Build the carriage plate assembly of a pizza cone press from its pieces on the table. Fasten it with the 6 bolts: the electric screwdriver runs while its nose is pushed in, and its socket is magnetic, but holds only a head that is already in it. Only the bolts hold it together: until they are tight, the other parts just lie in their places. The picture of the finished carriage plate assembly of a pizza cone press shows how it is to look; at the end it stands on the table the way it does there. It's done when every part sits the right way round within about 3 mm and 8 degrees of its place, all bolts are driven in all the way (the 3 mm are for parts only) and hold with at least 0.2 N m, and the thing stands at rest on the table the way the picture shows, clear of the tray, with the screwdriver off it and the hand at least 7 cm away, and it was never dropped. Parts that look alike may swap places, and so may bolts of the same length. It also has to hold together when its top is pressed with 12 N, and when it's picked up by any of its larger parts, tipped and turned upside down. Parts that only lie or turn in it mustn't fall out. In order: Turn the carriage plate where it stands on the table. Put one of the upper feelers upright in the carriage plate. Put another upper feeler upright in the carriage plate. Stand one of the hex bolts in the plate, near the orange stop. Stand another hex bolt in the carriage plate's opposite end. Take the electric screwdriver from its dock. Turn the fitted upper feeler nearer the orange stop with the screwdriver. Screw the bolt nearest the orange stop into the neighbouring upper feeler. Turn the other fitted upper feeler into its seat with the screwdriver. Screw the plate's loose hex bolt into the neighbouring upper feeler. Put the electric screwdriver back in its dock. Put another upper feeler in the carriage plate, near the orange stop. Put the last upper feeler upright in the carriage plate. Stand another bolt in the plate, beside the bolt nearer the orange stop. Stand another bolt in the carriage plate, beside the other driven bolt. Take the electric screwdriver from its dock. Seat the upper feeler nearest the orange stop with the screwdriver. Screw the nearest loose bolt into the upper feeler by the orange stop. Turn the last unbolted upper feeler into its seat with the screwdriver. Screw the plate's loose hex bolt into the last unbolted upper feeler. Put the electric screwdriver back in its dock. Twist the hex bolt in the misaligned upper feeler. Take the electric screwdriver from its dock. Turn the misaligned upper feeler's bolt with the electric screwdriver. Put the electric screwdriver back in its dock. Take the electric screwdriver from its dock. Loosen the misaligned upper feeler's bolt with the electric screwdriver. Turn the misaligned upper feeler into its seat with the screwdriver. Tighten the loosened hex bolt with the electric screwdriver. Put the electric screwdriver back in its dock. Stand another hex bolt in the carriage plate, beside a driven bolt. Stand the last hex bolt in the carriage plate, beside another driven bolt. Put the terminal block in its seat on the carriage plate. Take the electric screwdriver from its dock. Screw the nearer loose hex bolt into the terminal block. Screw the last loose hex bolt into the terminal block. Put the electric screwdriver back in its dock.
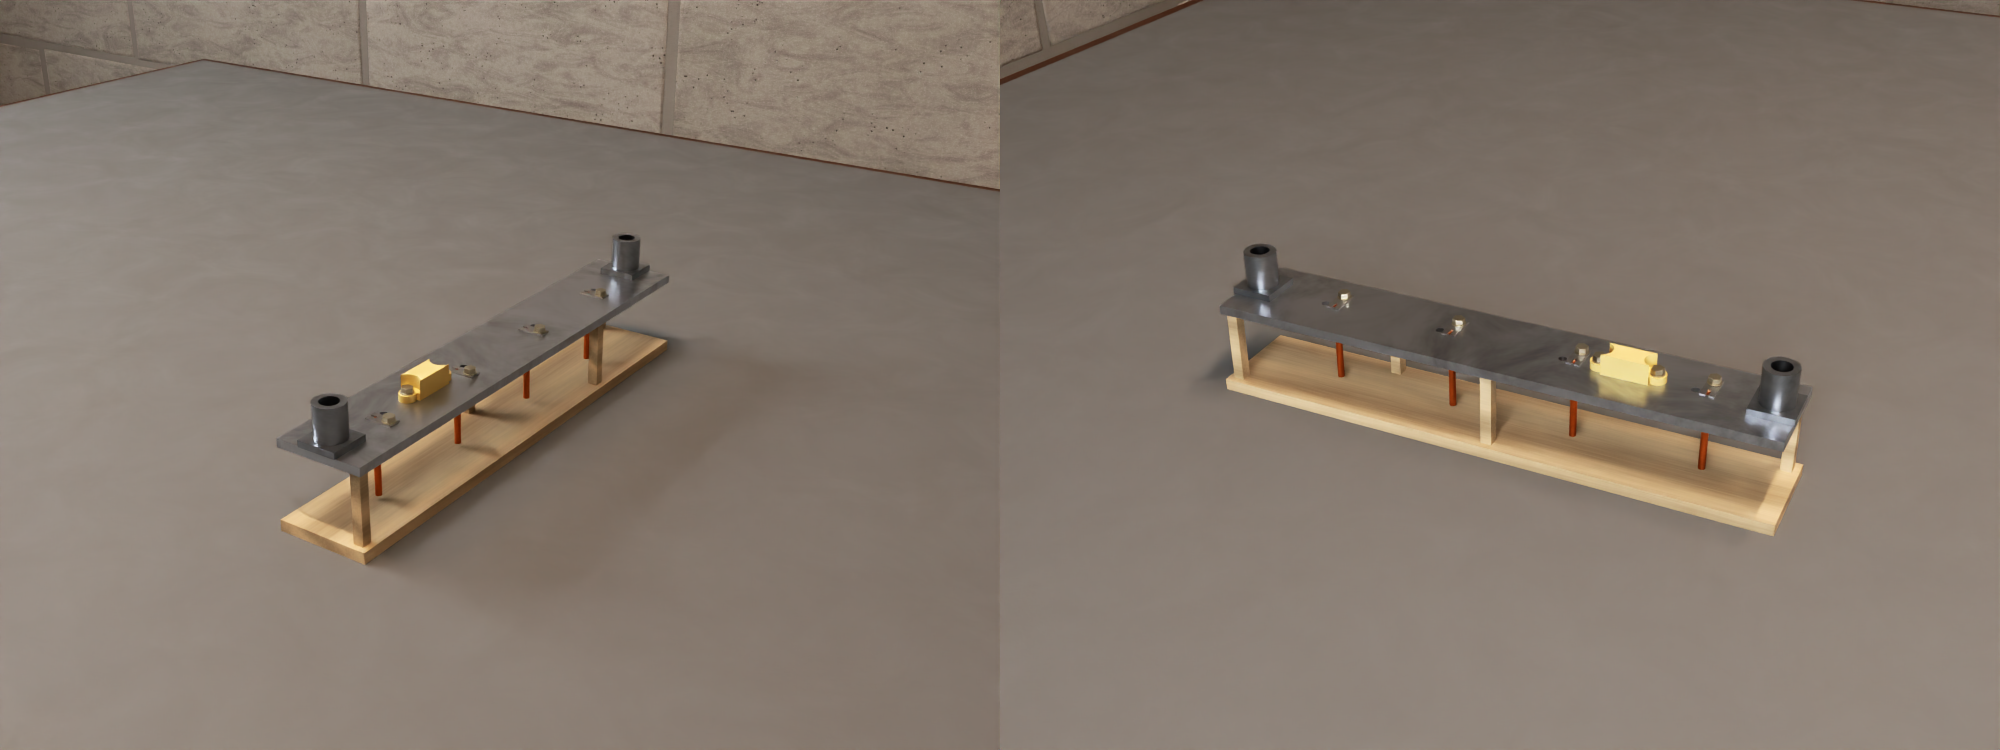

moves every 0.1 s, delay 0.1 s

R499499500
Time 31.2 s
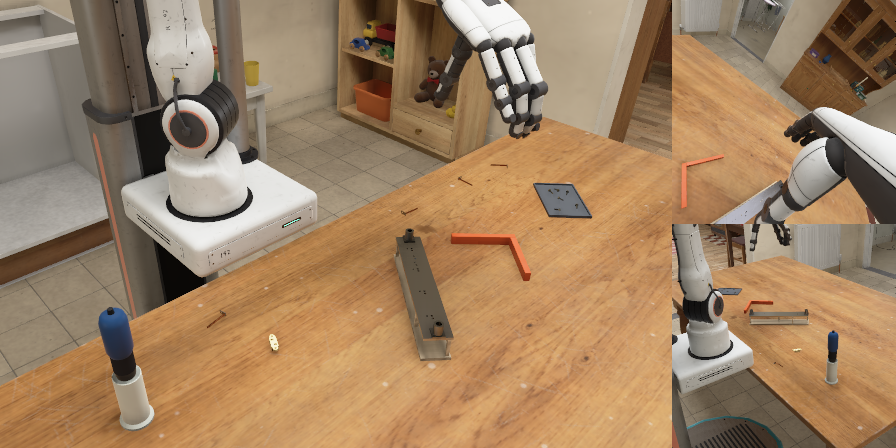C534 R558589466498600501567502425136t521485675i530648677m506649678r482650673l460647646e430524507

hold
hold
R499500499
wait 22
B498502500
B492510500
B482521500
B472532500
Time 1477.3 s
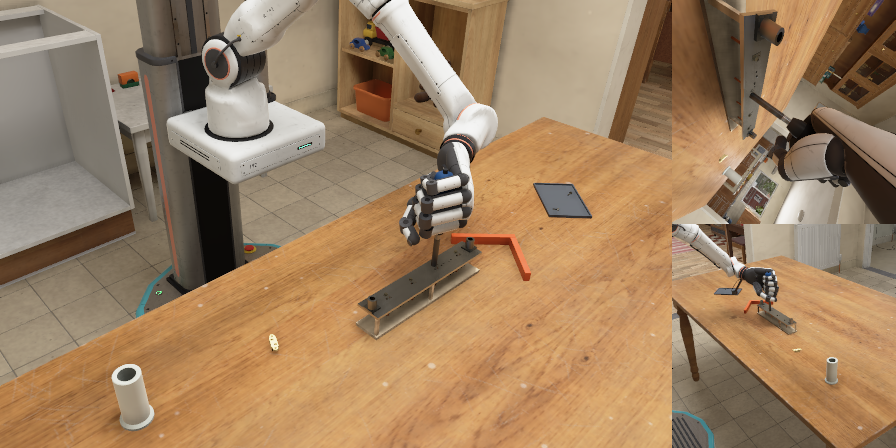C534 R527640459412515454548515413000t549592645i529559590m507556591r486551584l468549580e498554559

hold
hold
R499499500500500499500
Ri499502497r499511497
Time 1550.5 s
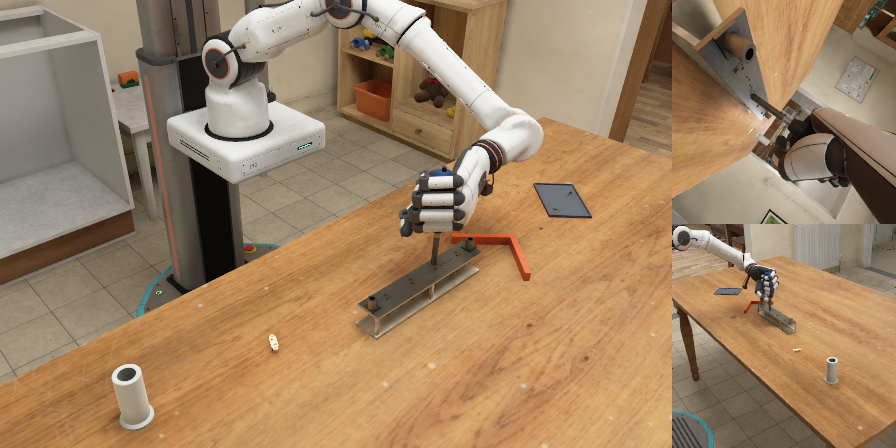C534 R525640468401516497505515401000t549592645i529559590m508556591r486551585l468549580e507569553

hold
hold
R498499499
R499499499l500507491
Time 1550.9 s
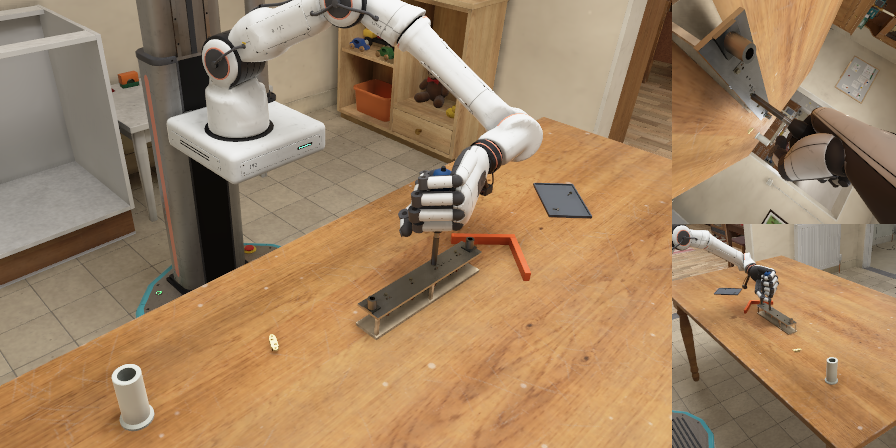C534 R525640468401517497505515401000t549592645i529559590m508556591r486551585l468549580e507569553

hold
Rr498510495
hold
R499499499500498500500
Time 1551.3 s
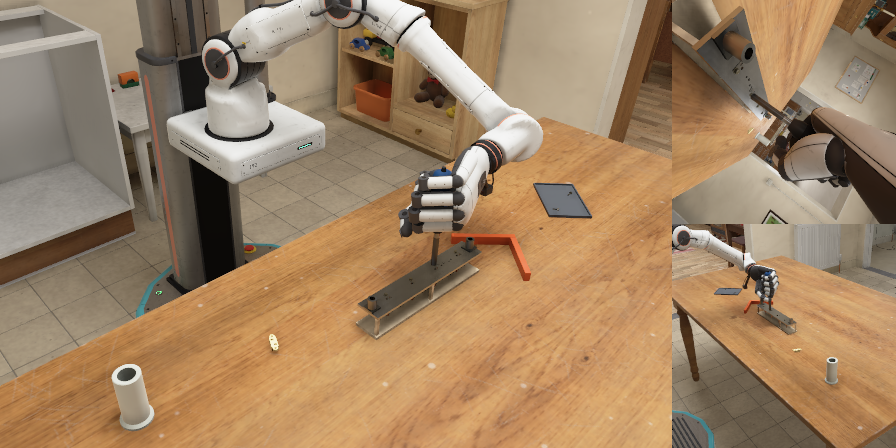C534 R525640468401516497505515401000t549592645i529559590m508556591r486551585l468549580e507569552

R499499498500495500500
R499499497500493500500
R498499497500493499500
R498499497500493499500i499501496
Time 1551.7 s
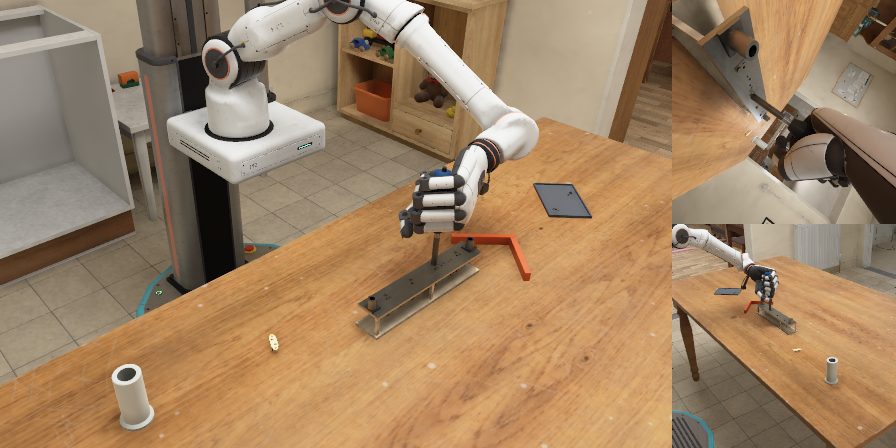C534 R525640467402516492510515402000t549592645i529559590m508556591r486551584l468549580e506567554

R499499497500493500500
R499499496500493500500l501507491
R499499496500493499500
R499499498500495499500
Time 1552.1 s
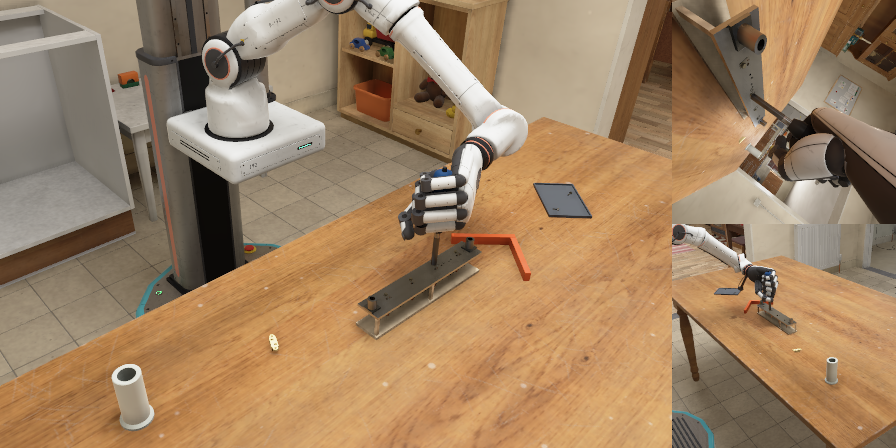C534 R525640465403516481521515404000t549592645i529559590m508556591r486551584l468549580e503562555

Rm500511496r499511496
hold
hold
Ri500500496
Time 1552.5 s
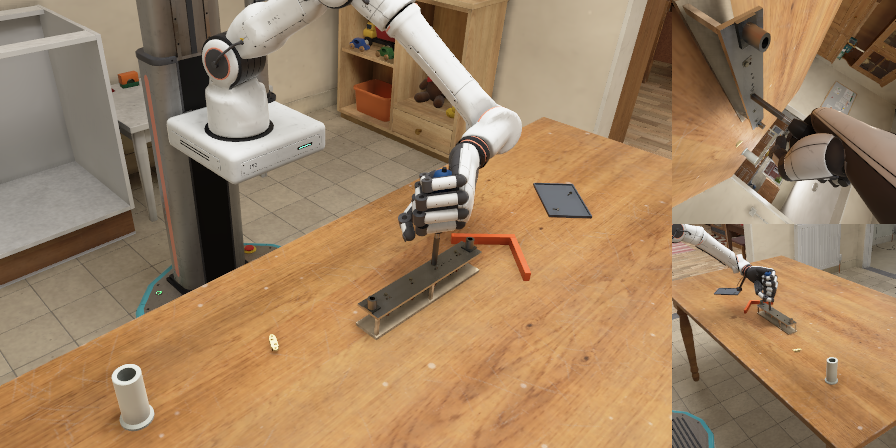C534 R525640464404516477526515405000t549592645i529559590m508556591r486551585l469549580e502561556

hold
hold
hold
Rl500506491
hold
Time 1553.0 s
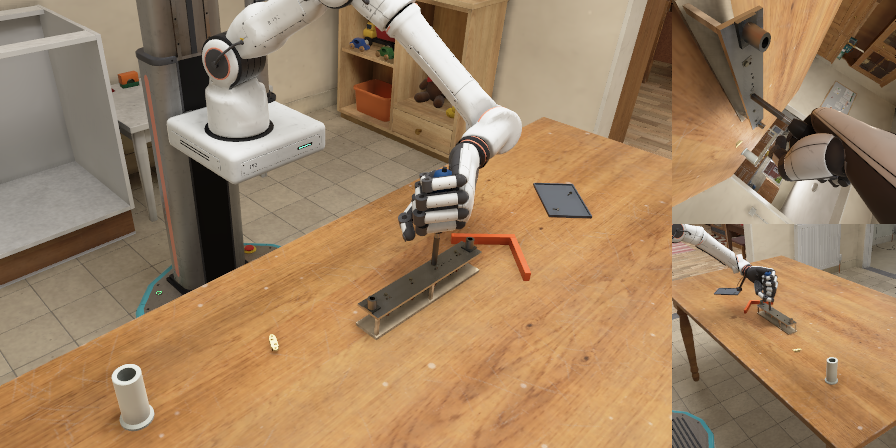C534 R525640464404516477526515405000t549592645i529559590m508556591r486551585l469549580e502561556

hold
hold
Ri500501495
Rm499511496
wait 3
R498499504499507500500
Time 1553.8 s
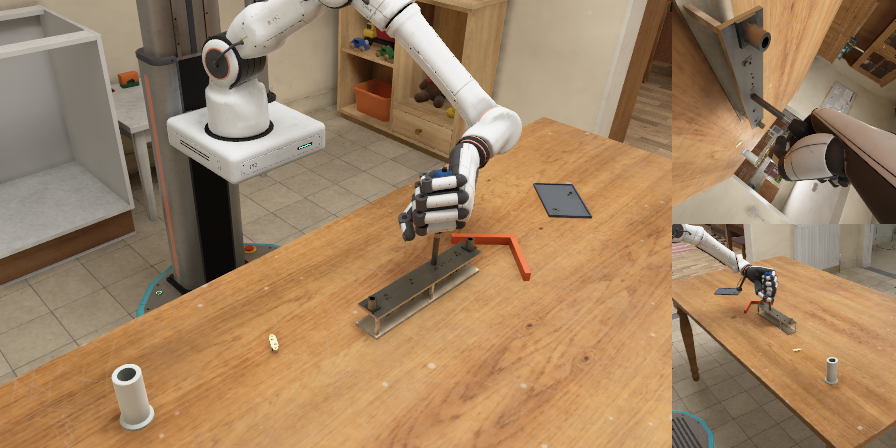C534 R525640464404516477526515405000t549592645i529559590m508556591r486551585l468549580e502561556

R498499508499513500500l500507491
R499500507500511500500
hold
R499500500
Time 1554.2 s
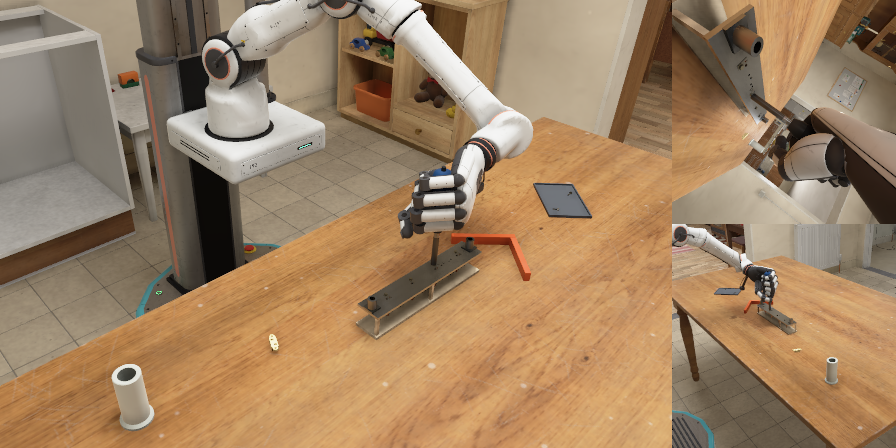C534 R525640466402516488515514402000t549592645i529559590m508556591r486551585l468549580e505565554

R500500499
R500500500
hold
R499499502
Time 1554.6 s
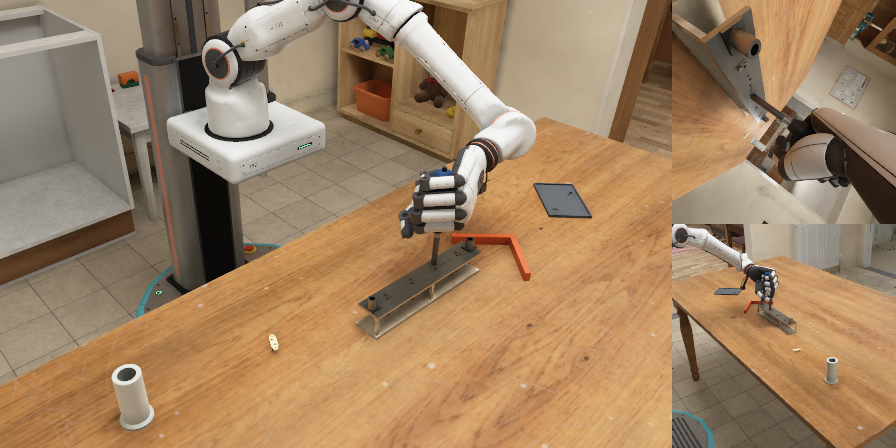C534 R525640467402516490512515402000t549592645i529559590m508556591r486551585l468549580e505566554

hold
R498498501r498510495
hold
R497499500
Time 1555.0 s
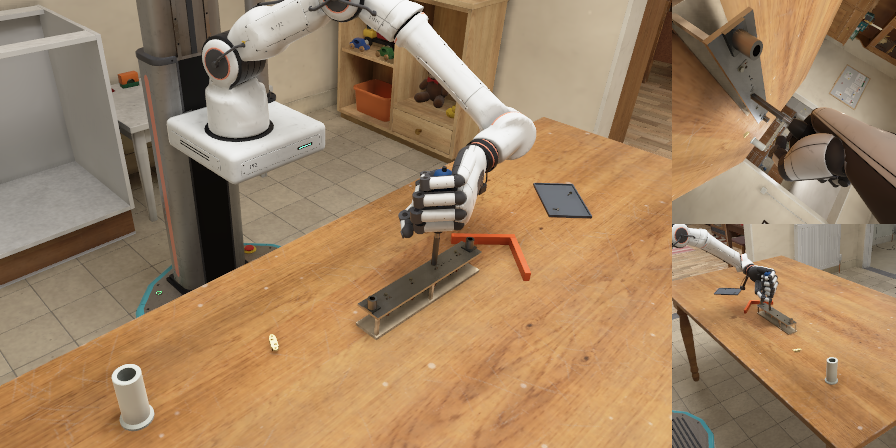C534 R525640467402516490512515402000t549592645i529559590m508556591r486551585l468549580e506566554

R497499499
R498499499
R498499499i499501496l501507491
hold
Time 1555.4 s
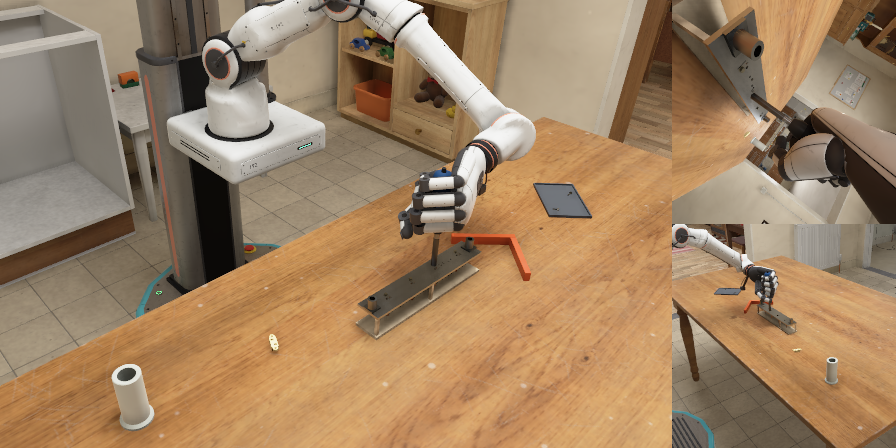C534 R525640467402516490512515402000t549592645i529559590m508556591r486551584l468549580e506566554

R499500500
R499500499499497500500
R498500497499494500500r499510496
R498500497500494500500
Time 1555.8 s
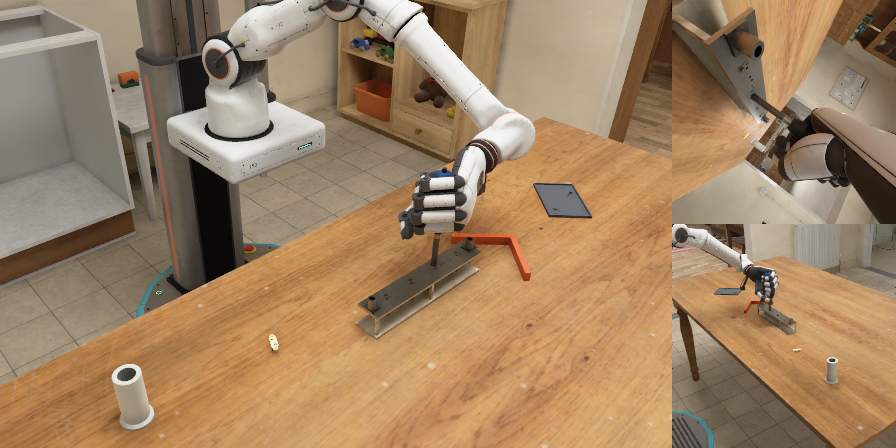C534 R525640467402516488514515402000t549592645i529559590m508556591r486551584l468549580e505566554

R499499497500494500500i500501496l500507491
R498499497500494500500
R498499497500495500500
R499499498500497500500
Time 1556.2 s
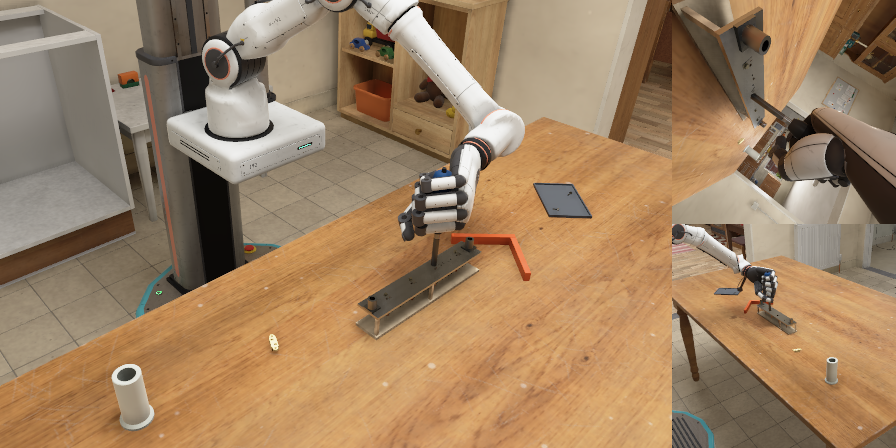C534 R525640465403516480522515404000t549592645i529559590m508556591r486551585l468549580e503562556

hold
hold
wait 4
Rm500511496
hold
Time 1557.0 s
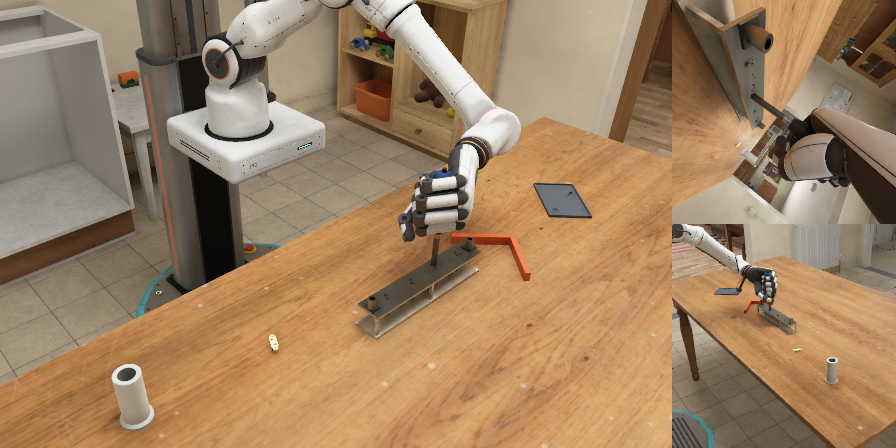C534 R525640464404516476526515405000t549592645i529559590m508556591r486551585l468549580e503561556

hold
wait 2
R499499499499498500500i500501496
R499499496499492499500
R500499492500486499500
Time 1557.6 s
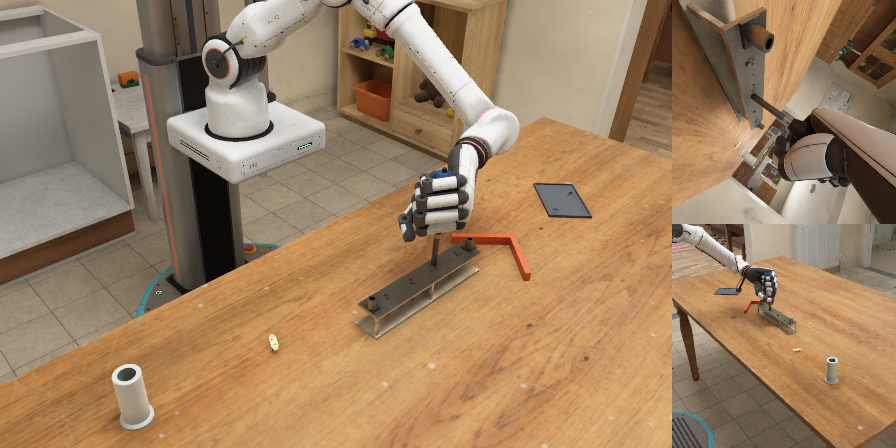C534 R525640464404516475527515405000t549592645i529559590m508556591r486551585l468549580e502560556

R501499491500484499500
R501499491500483499500
R502499491499483499500l500506491
R502499492499483499500
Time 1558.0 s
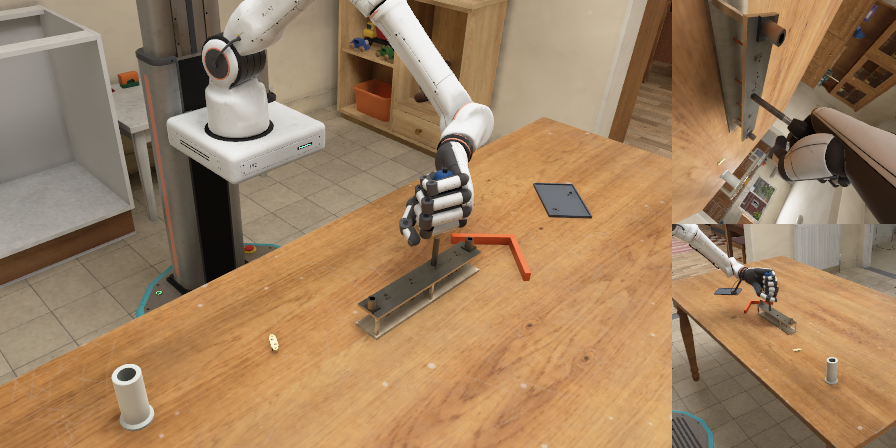C534 R527640459414516451551515415000t549592645i529559590m508556591r486551585l468549580e497553559

R502499492500483499500
R503499492500484499500
R504499492500484499500
R504499492500483499500
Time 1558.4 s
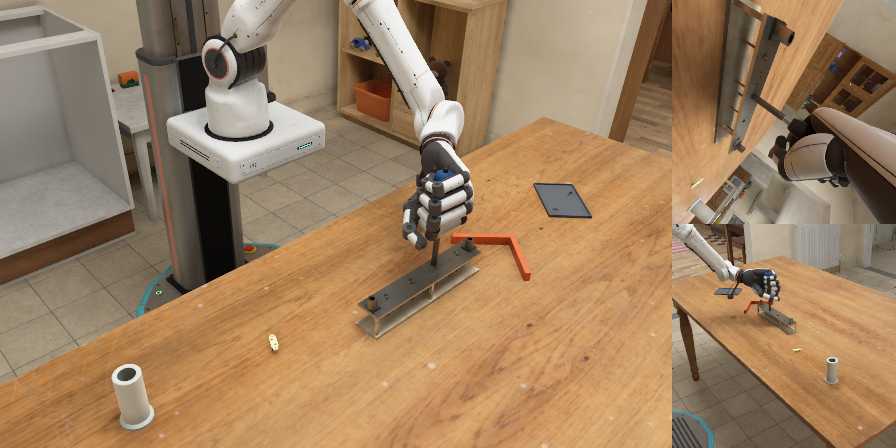C534 R530640454429515431570515430000t549592645i529559590m508556591r486551585l468549580e491546561

R505499493500483498500
R505498494500484498500
R506499494500484499500
R507499494500483499500
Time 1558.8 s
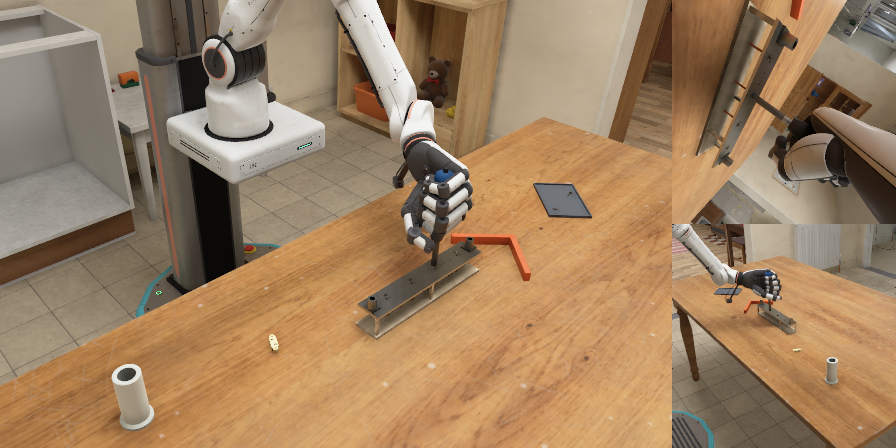C534 R534640451448515416585514450000t549592645i529559590m508556591r486551585l468549580e484542561

R506499494501483499500
R507499495500483499500m499511497l501507491
R507499496500483498500r499511496
R507499497501483498500
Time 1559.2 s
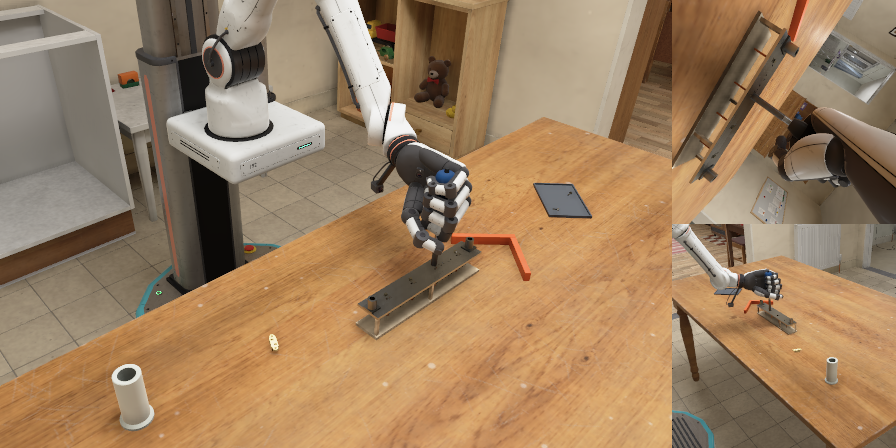C534 R539640449468515406594515470000t549592645i529559590m508556591r486551585l468549580e478539560

R508499497500484499500
R508498497500484499500
R509499498501483499500m499511496
R508499498500485499500i500501495r498510496
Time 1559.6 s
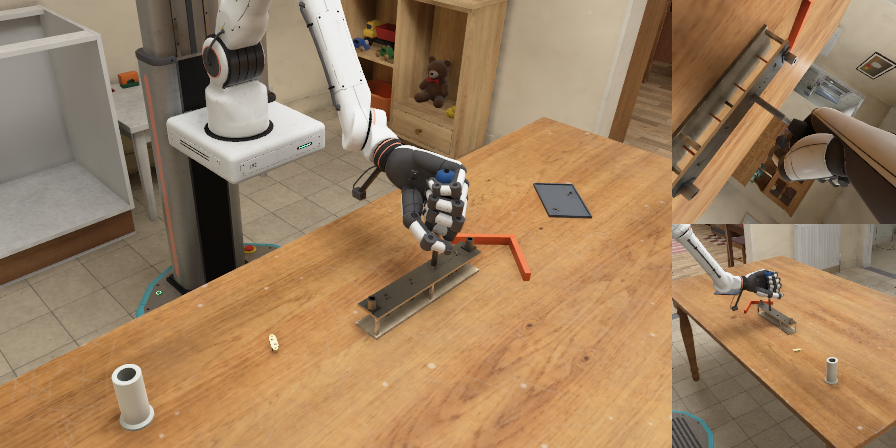C534 R544640447495515401599515498000t549592645i529560590m508556592r487551585l469549580e472538557

R504498499500492499500
Rl500507491
R500498500500499499500
hold
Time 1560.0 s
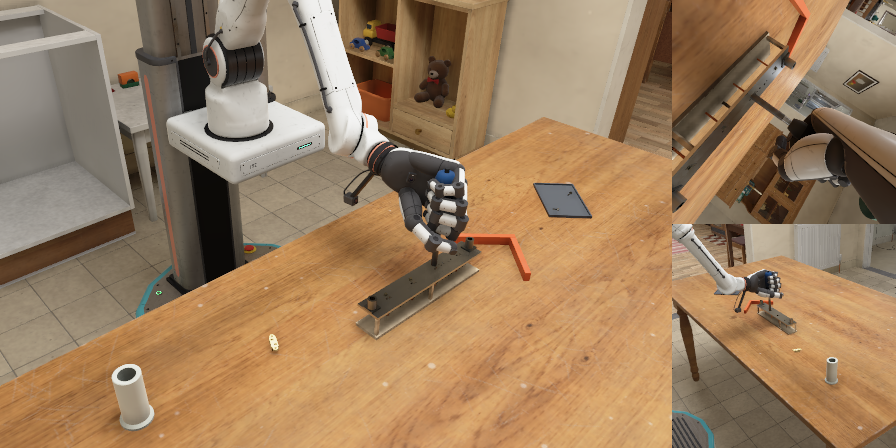C534 R547640447506516401599515508000t549592645i529559590m508556591r486551585l468549580e470538555

hold
hold
R502498500500495500500
R506499500500488500500r499510495
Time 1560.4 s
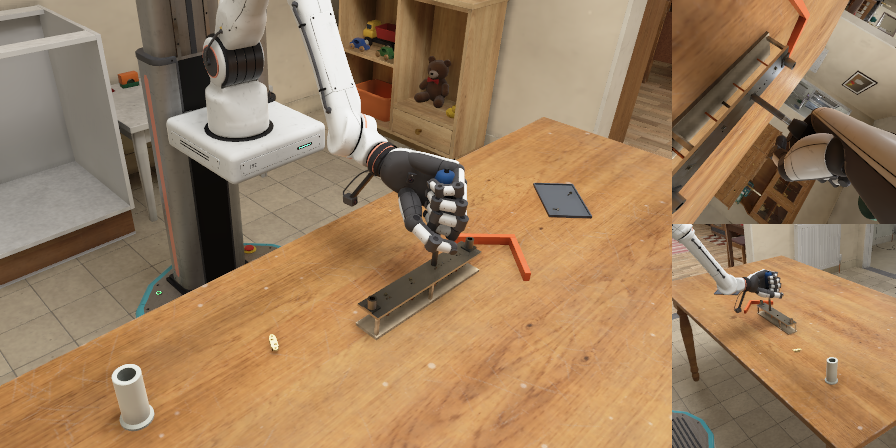C534 R547640447508515401598514510000t549592645i529559590m508556591r486551585l468549580e470538555

R508499500501484500500
R509500501501482500500
R509500501501482500500
R509500502501482500500
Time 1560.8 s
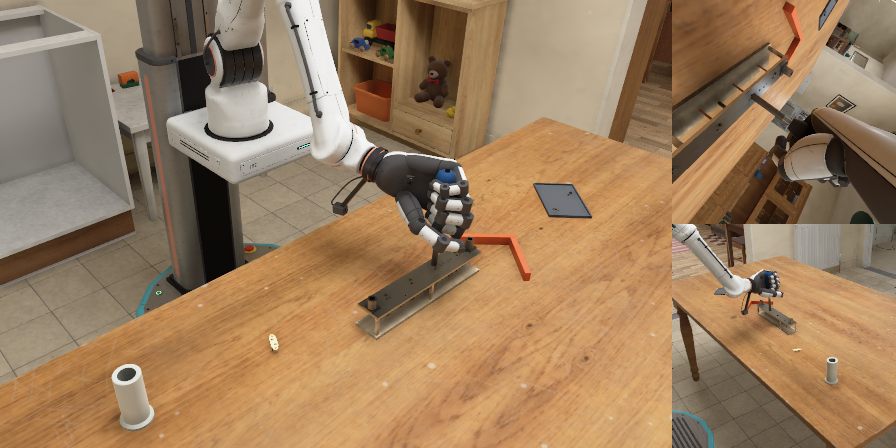C534 R552640448531515406593515533000t549592645i529559590m508556591r486551585l468549580e467539551

R509500503501482499500i499501496m500511496
R508501503500482499500
R508501504500482500500l500506491
R508500505501482500500
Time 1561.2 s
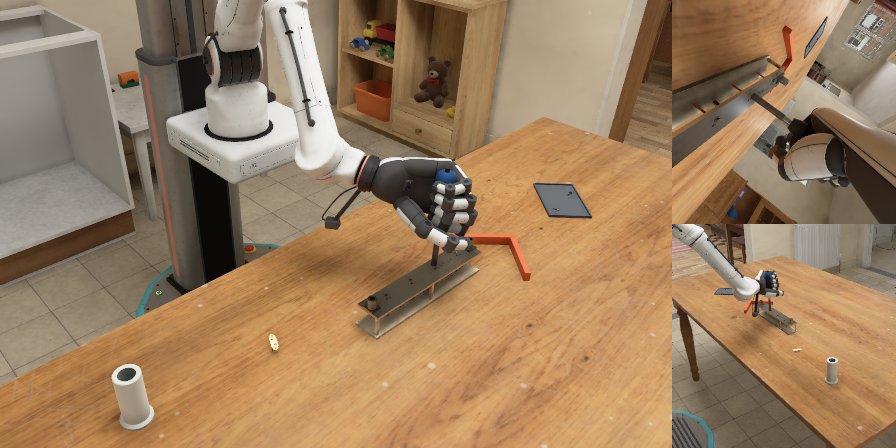C534 R557640450554515417581515556000t549592645i529560590m508556591r486551584l468549580e465542544

R508500505500482500500
R507499506500482499500r498510496
R507499506500482499500
R507499506500482500500
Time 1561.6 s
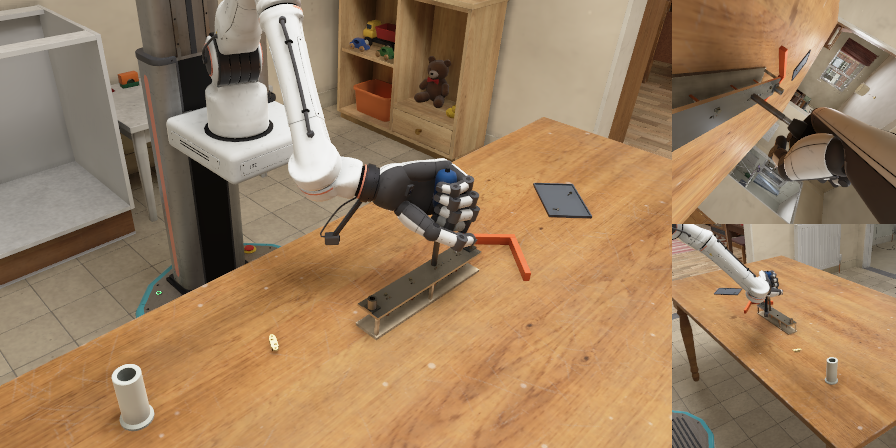C534 R561640454574515435563515576000t549592645i529560590m508556591r486551585l468549580e464548537

R506499507500483500500
R506499508500483500500m499511496
R505499508500482500500
R505499508500482500500
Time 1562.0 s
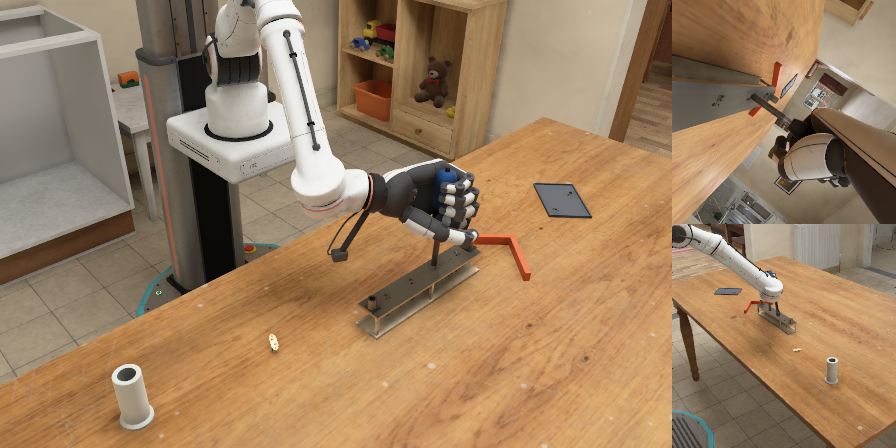C534 R565640458589515457541515590000t549592645i529560590m508556591r486551585l468549580e465555530

R504500509500482500500i500501495
R504500510500482500500
R503500510500482500500
R503499510500482499500
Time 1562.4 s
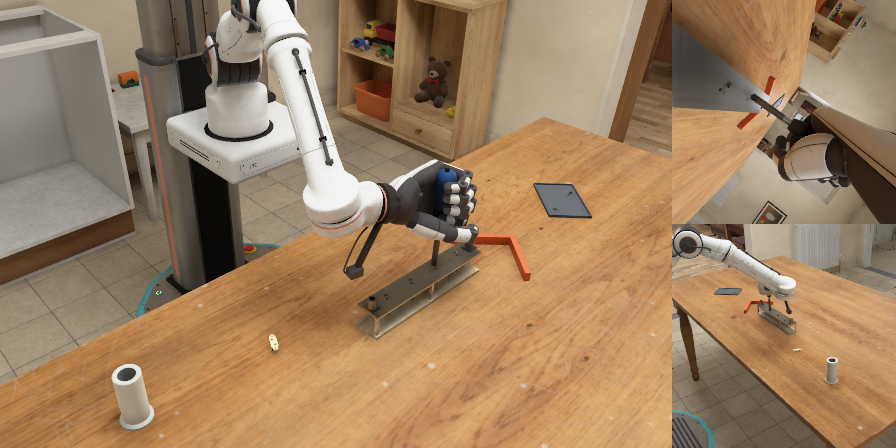C534 R567640464597515482516515598000t549592645i529560590m508556591r486551585l468549580e468565523

R502499510500482499500
R502499510500482500500l501507490
R501500508499488500500
hold
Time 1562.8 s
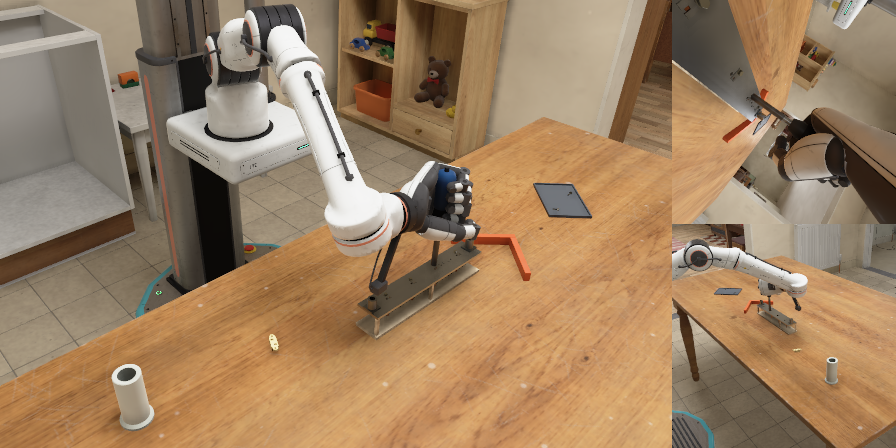C534 R567640469599515507490515598000t549592645i529560590m508556591r486551585l468549580e472578518

R500499501500499499500
hold
Rl500507491
hold
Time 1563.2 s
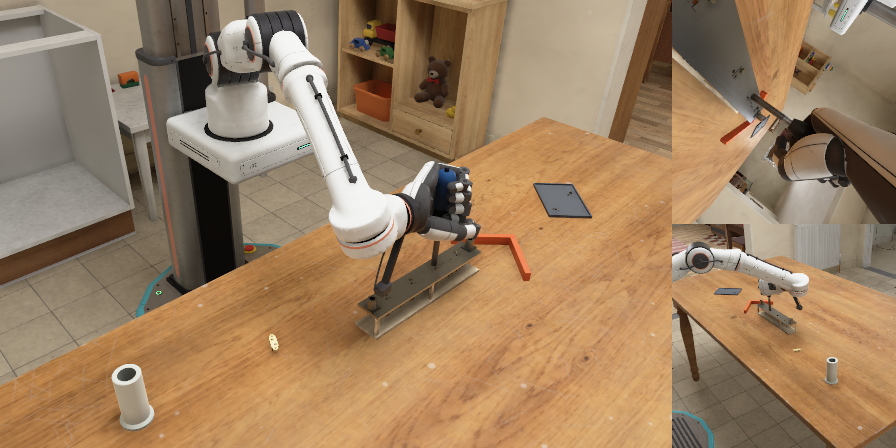C534 R567640469598515509489515598000t549592645i529560590m508556591r486551585l468549580e473580517

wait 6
Rr499510496
hold
R499498501
R498497501i500500495
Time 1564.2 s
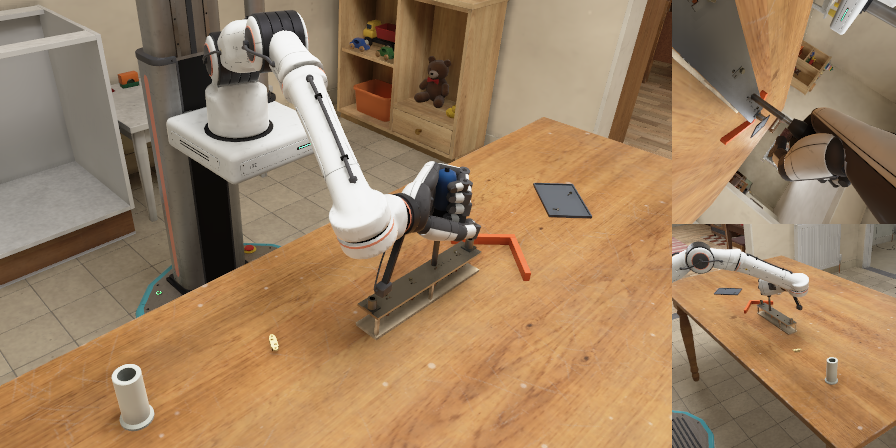C534 R567640469598515509489515598000t549592645i529560590m508556591r486551585l468549580e473580517

R498496501
R499494500500501500500
R499494497500506501500
R498496494499511502500
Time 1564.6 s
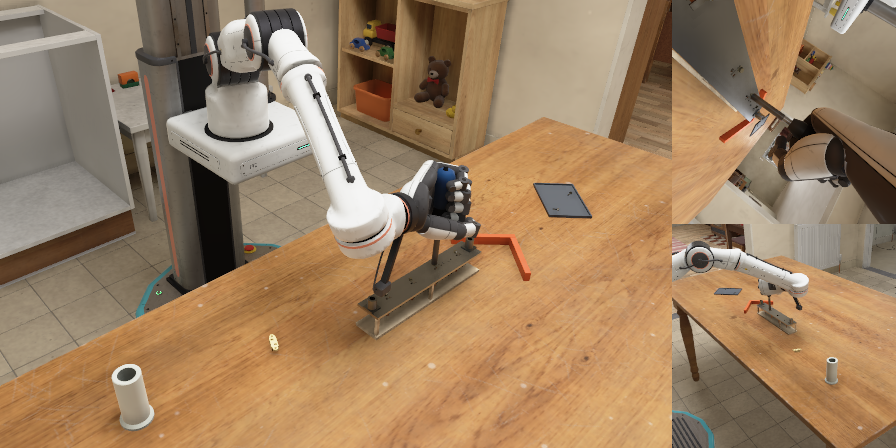C534 R567639469599514507491515598000t549592645i529559590m508555591r486551585l468549580e472580517

R497498493499514502500
R497498493500515502500
R497498493500516502500i500501496
R497497494500516503500
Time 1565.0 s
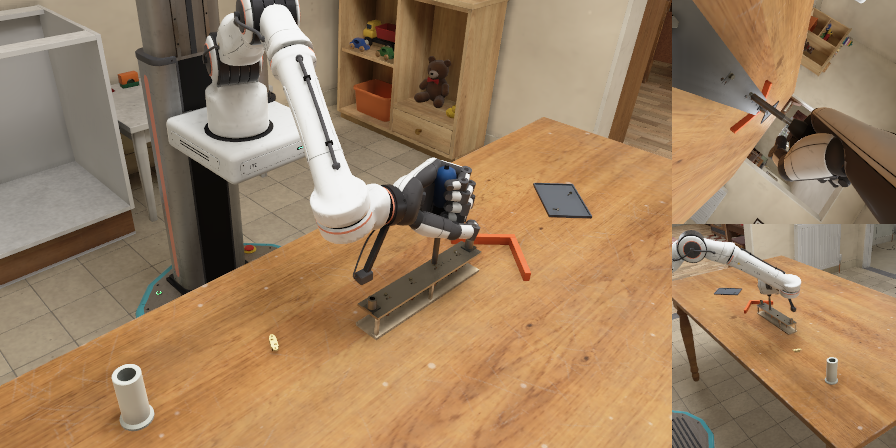C534 R567639464598514486511515598000t549592645i529559590m508556591r486551585l468549580e469569521

R497497494500515503500
R496498493499515502500
R495498494500515502500
R494497495500514502500i499501496
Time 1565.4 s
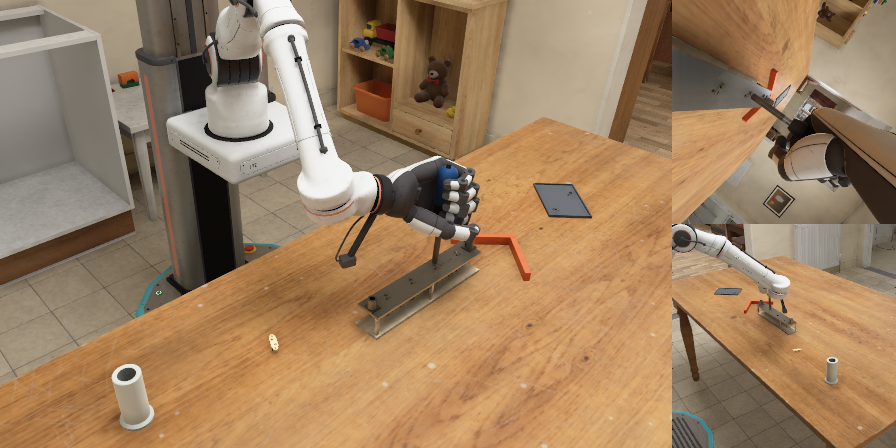C534 R566639460592516464534516593000t549592645i530559590m508556591r486551585l468549580e466559527

R494498496500514502500
R494499495501514501500
R494498495501514501500
R494498495501515501500l501507492
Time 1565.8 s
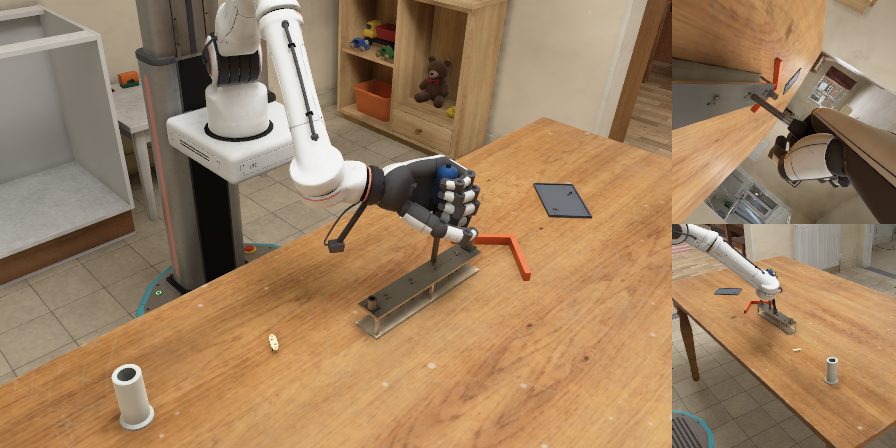C534 R563639456584516448550516585000t549592645i529560590m508556591r486551585l468549580e464552533

R494498496501515501500
R493498497500514501500
R493498497500514501500
R494498498501514501500
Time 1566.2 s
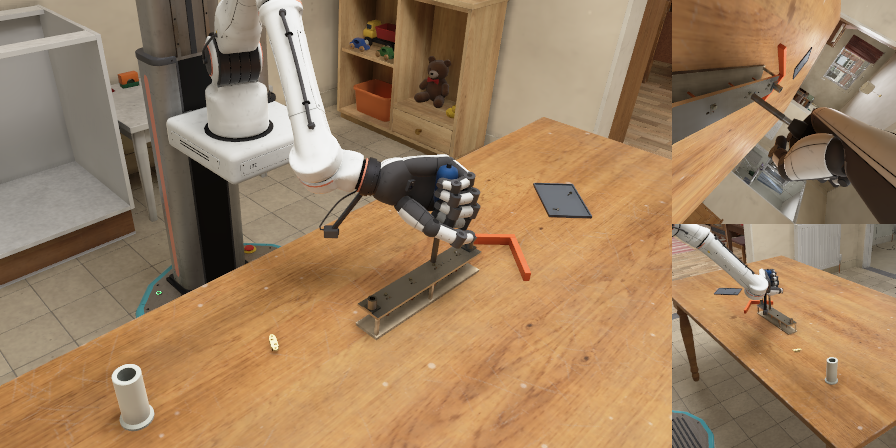C534 R560639452568516429569517570000t549592645i529560590m508556591r486551585l469549580e464546539

R494498498501514501500l500507491
R493498497501515500500i500500495
R492498498500514500500
R492498499500514500500
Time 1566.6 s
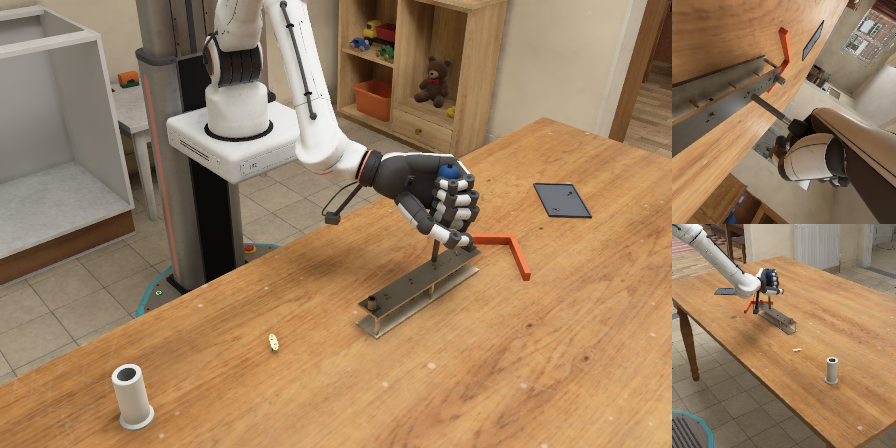C534 R557639450553517417581516556000t549592645i529560590m508556591r486551585l468549580e464541545

R492498499501514500500
R492498499501515501500
R492498499500515501500r498510495
R492499500500515500500
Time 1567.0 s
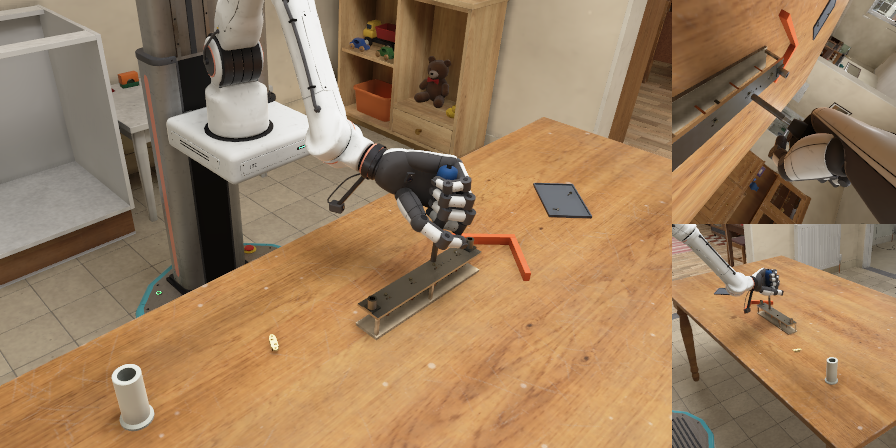C534 R552639448532517407592517534000t549592645i529559590m508556591r486551585l468549580e465538551

R492499500501514500500
R492498501501514500500
R492497502500514500500
R492498502500515500500
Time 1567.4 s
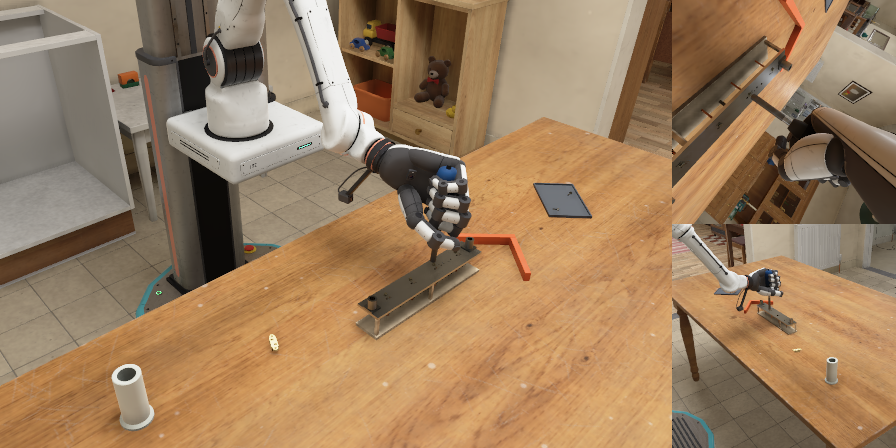C534 R548639447514518403597516517000t549592645i529559590m508555591r486551584l468549580e468537555

R492498502500515500500
R493498502500515500500
R493498502501515500500r498510496
R493498502501515499500
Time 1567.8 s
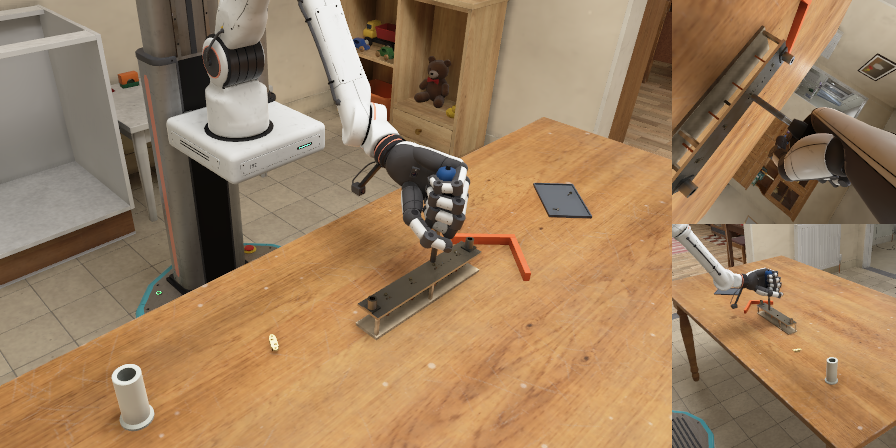C534 R543639447490518402598517493000t549592645i529559590m508555591r486551584l468549580e471536558

R492497502500515499500
R492497503500515500500
R493497504500515500500i499501496
R493497505500515500500m500511497
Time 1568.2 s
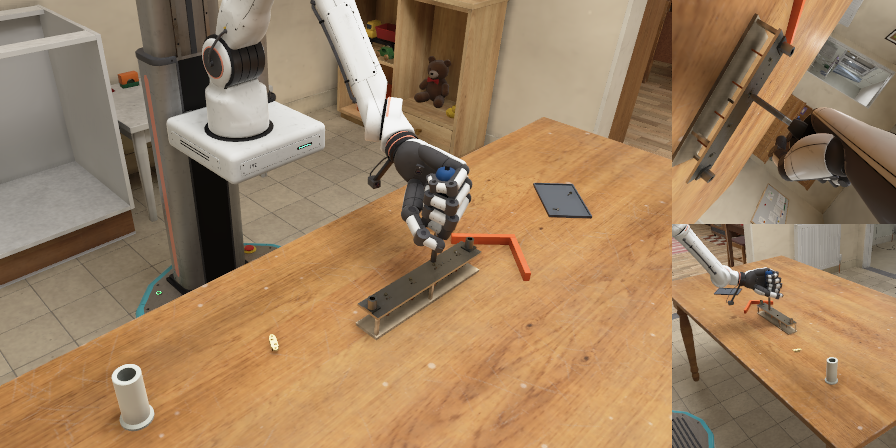C534 R539639448472518406595516474000t549592645i529559590m508555591r486551585l468549580e475537561

R493497505500515500500r499511496
R494497505500514500500
R494498505500515500500
R494498505500515500500
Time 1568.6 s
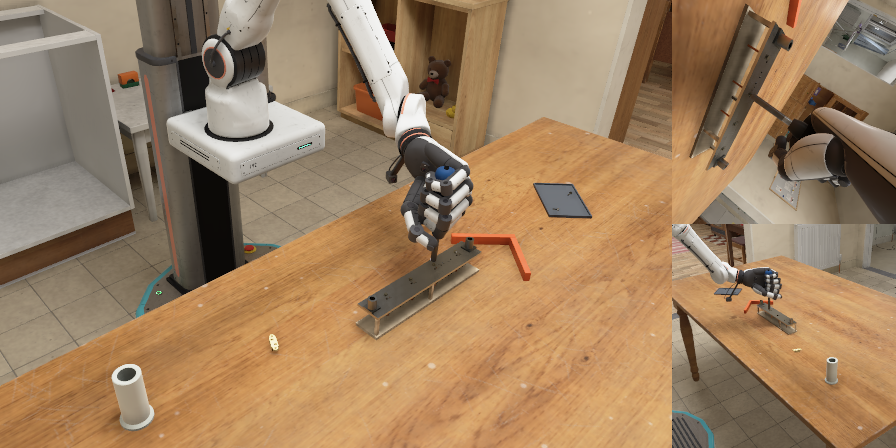C534 R534639451450518415586517452000t549592645i529559590m508556591r486551585l468549580e480539562

R494498505500515500500i500501495
R494497506500515500500
R495497506500515500500
R496497506500515499500
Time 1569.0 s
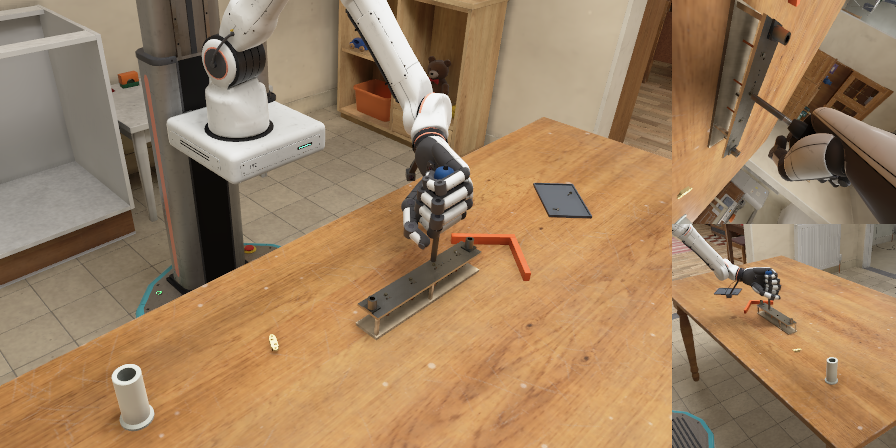C534 R531639453433518428574517435000t549592645i529559590m508556591r486551585l468549580e486542562

R496498506499515499500
R496498507499515500500m499511496
R497498507500515500500
R498497507500515500500
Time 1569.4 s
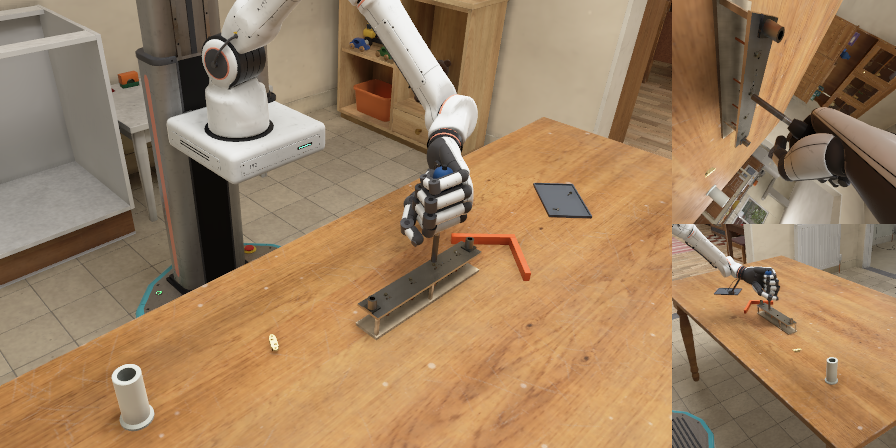C534 R528639457419518445558517420000t549592645i529559590m508556591r486551585l468549580e492547561

R497498508500515500500
R497498508500515500500
R498497507499515500500r499510495
R498497507499515500500
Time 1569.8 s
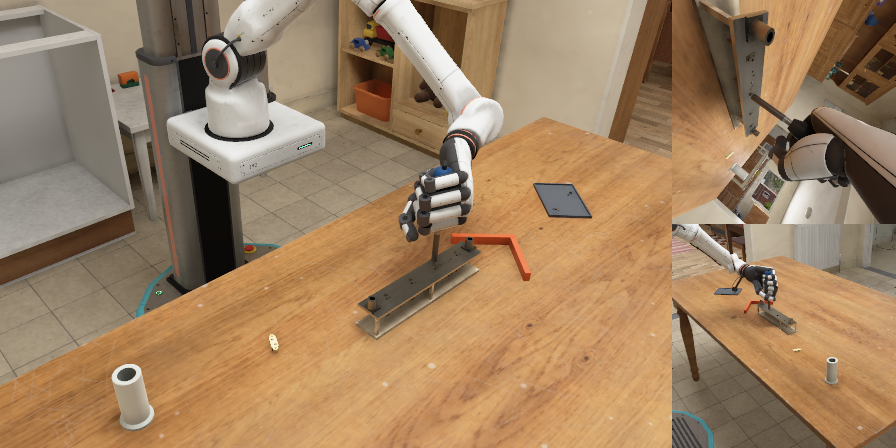C534 R526639461409518464539517409000t549592645i529559590m508556591r486551585l468549580e497553559

R499497507500515500500
R500497507500515500500
R500498507500514500500
R500499506499513500500
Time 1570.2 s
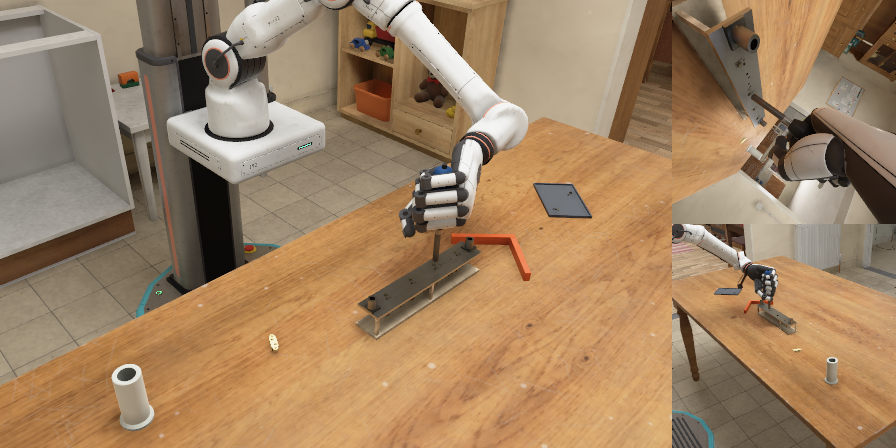C534 R525639466403518485519517403000t549592645i529560590m508556591r486551584l468549580e503561556

R500498504499510500500
R500498502500506500500
R499498501500503500500l500507491
Rr498510496
